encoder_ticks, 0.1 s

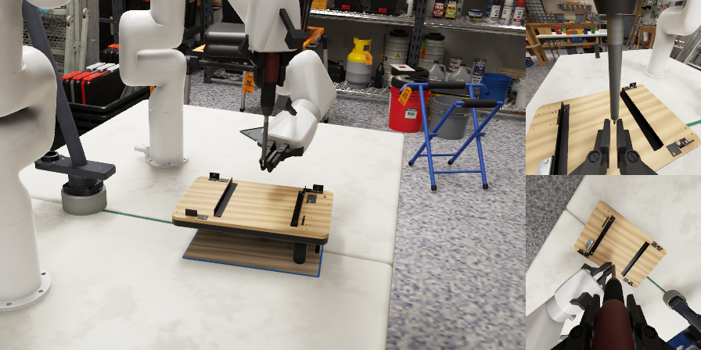R joints 2 9 47 88 -7 87 100, 421 24 358, 0 -1 -100, -77 -64 1, 34. L joints 56 19 -49 130 81 88 -144, 427 49 167, -24 -90 -36, -97 25 1, 8. Camera 670 -1010 610, -22 89 -40, 96 26 5
2074,2147,2582,3049,1969,3032,3180,34,2683,2263,1493,3530,2971,3047,404,8

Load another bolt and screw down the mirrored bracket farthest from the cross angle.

2074,2147,2582,3048,1969,3033,3180,0,2670,2261,1476,3525,2949,3066,405,9
